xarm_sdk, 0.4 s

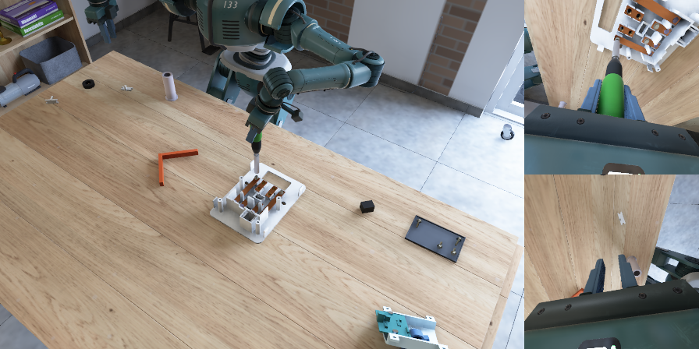R 329 -310 266, -1 1 -100, -97 -26 1, 24. L 396 345 214, 5 -33 -94, 99 15 0, 34. Base. Camera 1104 867 1027, -55 -38 -75, -57 82 0
right.set_servo_cartesian([329.0, -310.1, 266.3, 179.7, 0.6, -75.2])
right.set_gripper_position(187)
left.set_servo_cartesian([396.5, 344.7, 214.0, -179.9, 19.6, 98.7])
left.set_gripper_position(265)
base.move(0.0, 0.0, 0.0)

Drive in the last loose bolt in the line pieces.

right.set_servo_cartesian([328.9, -310.2, 266.3, 179.7, 0.6, -75.2])
left.set_servo_cartesian([398.0, 344.3, 199.0, -179.9, 19.5, 98.7])
left.set_gripper_position(0)
base.move(0.0, -0.1, 0.0)
